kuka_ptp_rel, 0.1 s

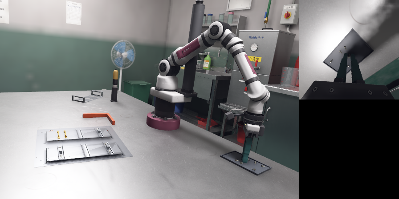R joints -96 49 93 -12 43 -45, -43 438 15, 1 0 -100, -76 -65 0, 10. Camera 711 862 376, -57 -79 -22, -82 56 10

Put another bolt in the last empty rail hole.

GRIP(7.4)
